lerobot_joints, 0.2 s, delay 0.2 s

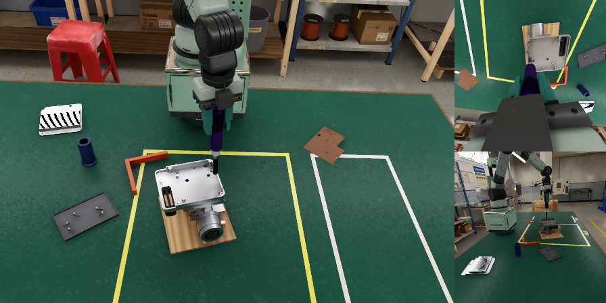R joints 31 26 48 112 -24 52 7, 425 27 304, 1 1 -100, 37 -93 -1, 34. Camera 1090 14 869, -72 4 -70, 1 100 5
{"j1.pos": 30.5, "j2.pos": 26.3, "j3.pos": 47.8, "j4.pos": 111.6, "j5.pos": -24.0, "j6.pos": 51.7, "j7.pos": 7.4, "grip.pos": 36}

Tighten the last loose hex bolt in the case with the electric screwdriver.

{"j1.pos": 25.5, "j2.pos": 33.6, "j3.pos": 45.8, "j4.pos": 102.4, "j5.pos": -28.2, "j6.pos": 55.4, "j7.pos": 9.8, "grip.pos": 28}
